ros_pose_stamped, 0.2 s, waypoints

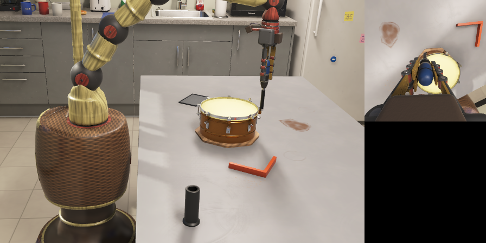R 723 -128 256, 0 -1 -100, -57 -82 1, 30. Base. Camera 264 -1623 694, 9 92 -39, 100 -8 3
pose: {position: {x: 0.7234, y: -0.1283, z: 0.2564}, orientation: {x: 0.954, y: -0.301, z: 0.004, w: 0.005}}
gripper: {position: 0.0299}
base: {forward: 0.0000, left: 0.0000, turn_left: 0.000}

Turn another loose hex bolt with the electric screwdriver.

pose: {position: {x: 0.7216, y: -0.1285, z: 0.2502}, orientation: {x: 0.953, y: -0.302, z: -0.007, w: 0.007}}
gripper: {position: 0.0006}
